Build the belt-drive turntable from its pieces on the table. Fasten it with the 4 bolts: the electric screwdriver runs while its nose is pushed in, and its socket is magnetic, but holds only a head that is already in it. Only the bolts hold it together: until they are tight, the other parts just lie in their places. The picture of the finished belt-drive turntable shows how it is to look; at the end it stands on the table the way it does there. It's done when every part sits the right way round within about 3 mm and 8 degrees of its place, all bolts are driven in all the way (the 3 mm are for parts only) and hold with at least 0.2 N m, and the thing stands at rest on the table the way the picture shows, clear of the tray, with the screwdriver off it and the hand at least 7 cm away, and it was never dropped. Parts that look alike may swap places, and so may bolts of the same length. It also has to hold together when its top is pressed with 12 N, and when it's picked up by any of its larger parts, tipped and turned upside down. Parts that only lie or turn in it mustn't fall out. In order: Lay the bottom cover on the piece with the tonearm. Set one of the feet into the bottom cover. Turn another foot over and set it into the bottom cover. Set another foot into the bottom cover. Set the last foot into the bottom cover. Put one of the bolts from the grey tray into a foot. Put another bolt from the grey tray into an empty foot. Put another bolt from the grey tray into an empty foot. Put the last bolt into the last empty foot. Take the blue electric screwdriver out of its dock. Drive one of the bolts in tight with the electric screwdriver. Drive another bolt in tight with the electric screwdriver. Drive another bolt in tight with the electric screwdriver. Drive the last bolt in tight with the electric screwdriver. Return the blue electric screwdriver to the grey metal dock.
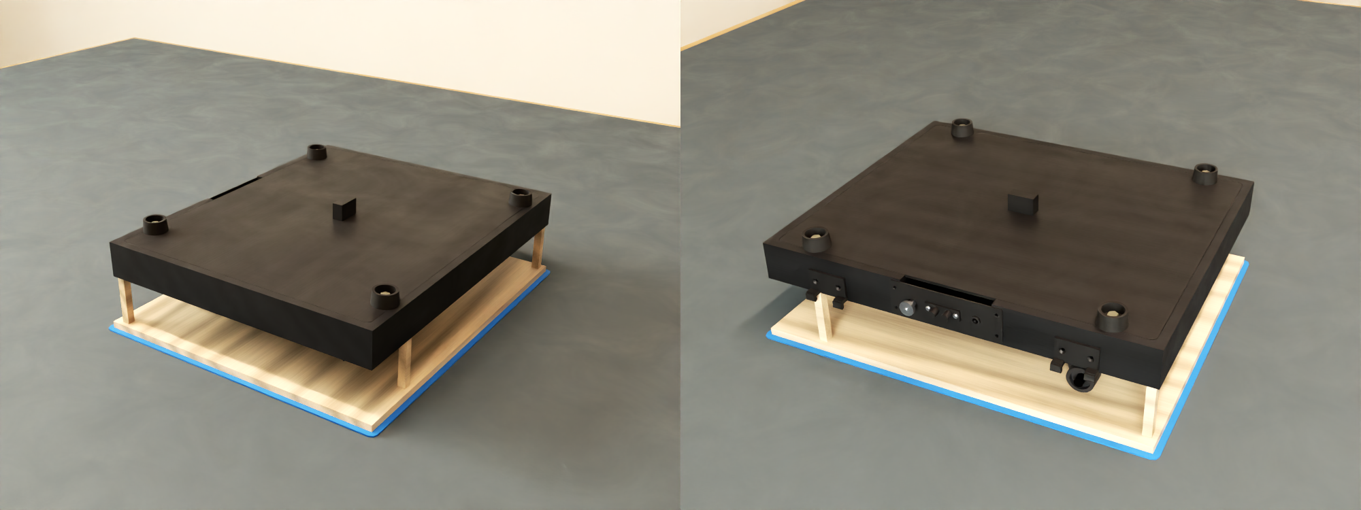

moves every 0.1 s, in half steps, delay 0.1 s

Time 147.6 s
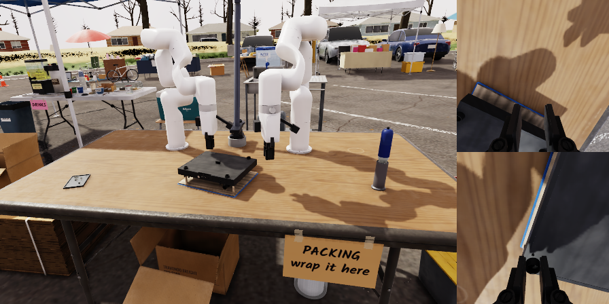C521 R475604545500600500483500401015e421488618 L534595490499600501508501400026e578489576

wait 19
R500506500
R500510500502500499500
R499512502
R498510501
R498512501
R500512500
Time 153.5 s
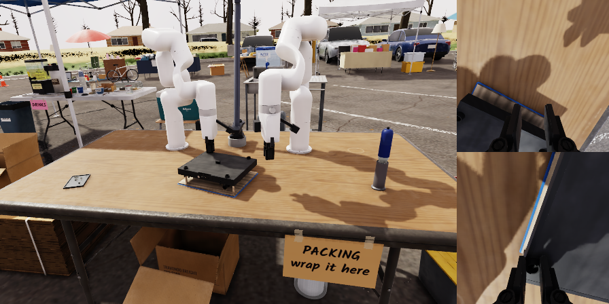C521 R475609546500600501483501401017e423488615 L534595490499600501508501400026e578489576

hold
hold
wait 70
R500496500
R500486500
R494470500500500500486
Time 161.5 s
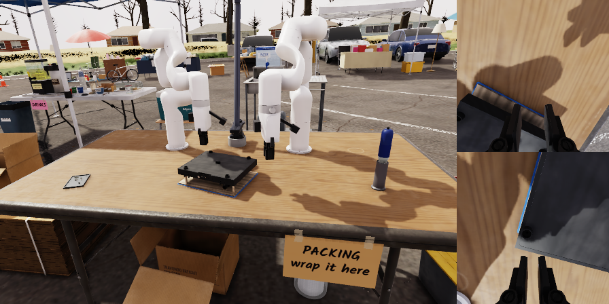C521 R464597544500600500479501402012e413490627 L534595490499600501508501400026e578489576

R393480489501516502500
R390484485501518502500
R385486485501520502500
R390490485501518502500
R389490484501520502500
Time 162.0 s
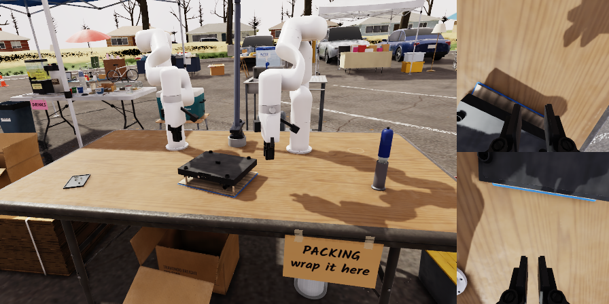C521 R435591540501600501464501407012e410492637 L534595490499600501508501400026e578489576

R392494485501520502500
R390496487501520502500
R390496487501518502500
R394496484499518502500
R392498485499520502500
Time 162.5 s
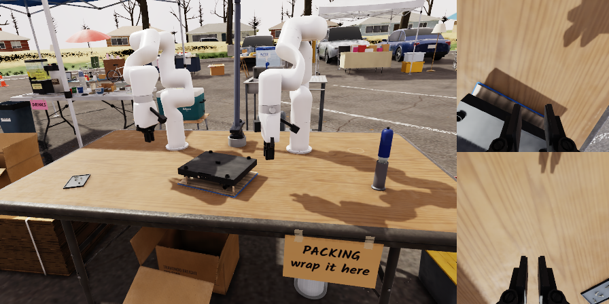C521 R405590537500600501448501415012e412491635 L534595490499600501508501400026e578489576

R388502488500520500500
R392502485500518500500
R391504483501518502500
R393506481499518502500
R396508484498520501500
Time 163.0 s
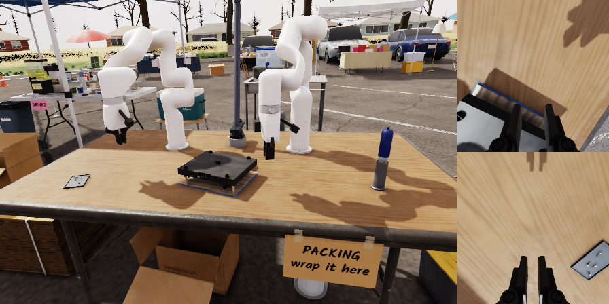C521 R376590533500600501434501425012e414489621 L534595490499600501508501400026e578489576

R391510483498520501500
R391514483501518502500
R393518482501518502500
R395522480498516501500
R394530484498512501500
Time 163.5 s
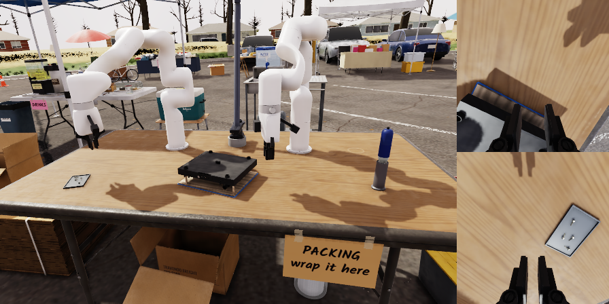C521 R347594528500600501421501438012e414492595 L534595490499600501508501400026e578489576

R407540489500508500500e482542405
R433550492
R461548494499502502500
R484540496
R499526496
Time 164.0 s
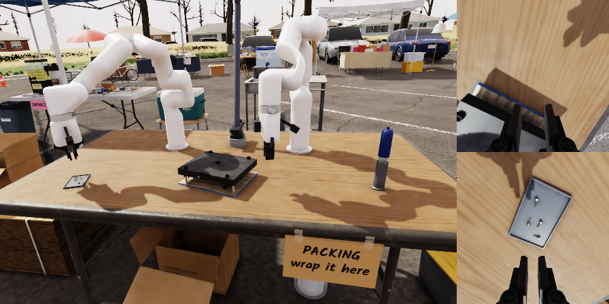C521 R329605526501600501418501443012e409501578 L534595490499600501508501400026e578489576

R502512499
hold
hold
hold
hold
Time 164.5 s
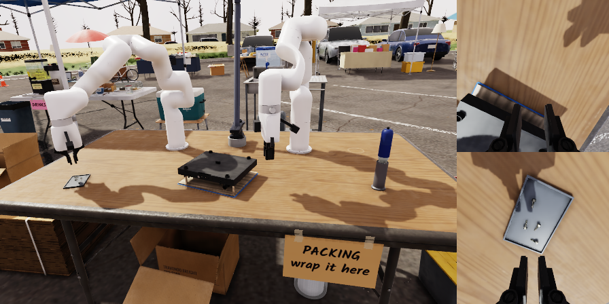C521 R329608525500600501418500442012e409501577 L534595490499600501508501400026e578489576

hold
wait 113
R498494501
R498486501
R501482498500502500500
R506486492502504499500
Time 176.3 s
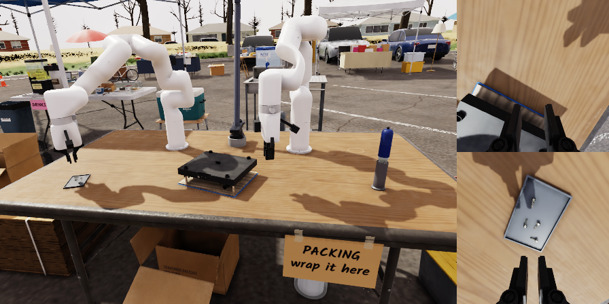C521 R329605525500600501418500443012e409500578 L534595490499600501508501400026e578489576

R513502486507512502500
R519522478512524505500
R529542471518536505500
R529550469523544508500e525548435
R525552470519540509500
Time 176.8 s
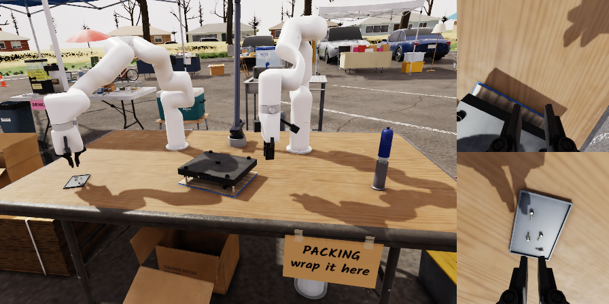C521 R334612519497599513406502466012e413507569 L534595490499600501508501400026e578489576

R521548478515528508500
R506536490508516506500
R506530492
R501520498
R500508500
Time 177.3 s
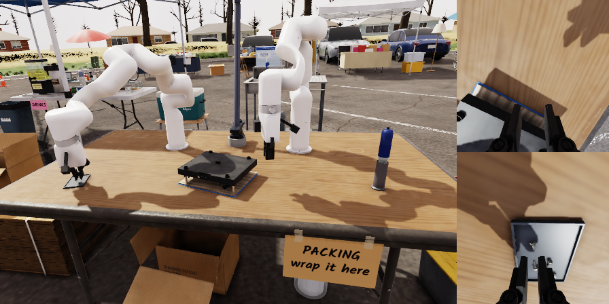C521 R337622516496598521402500479012e415514561 L534595490499600501508501400026e578489576

hold
hold
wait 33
R498502501502500499500
R498504501504500501500
R500508500
